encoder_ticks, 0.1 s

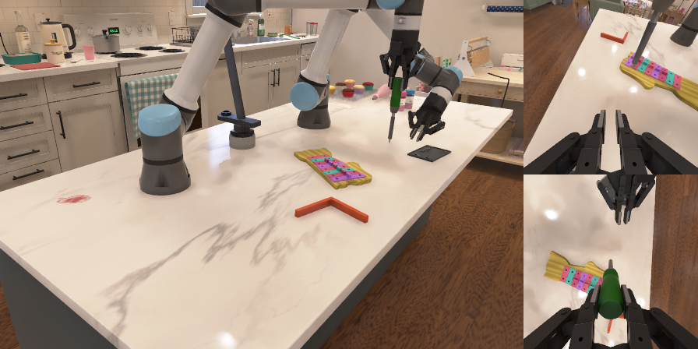R joints 38 29 61 89 90 -47, 529 114 292, -1 -1 -100, 100 -8 0, 29. L joints -17 19 115 107 41 68, 573 244 106, -7 -81 -58, -99 -4 17, 15. Camera 979 -1115 516, -57 72 -39, 78 62 1
2478,2383,2737,3065,3069,1508,29,1858,2270,3353,3268,2512,2821,15

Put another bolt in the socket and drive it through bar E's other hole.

2465,2302,2865,3109,3071,1496,0,1857,2246,3372,3340,2559,2950,10
